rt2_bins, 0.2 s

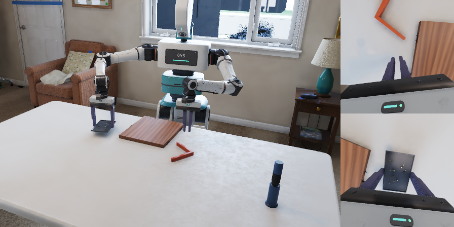R 538 -364 43, 1 1 -100, 7 -100 -1, 96. L 523 115 69, 0 -1 -100, 2 -100 1, 16. Base. Camera 2025 326 767, -91 -19 -37, -21 98 3

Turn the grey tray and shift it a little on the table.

0 138 128 123 127 128 97 91 128 128 128 128 128 128 223 128 128 128
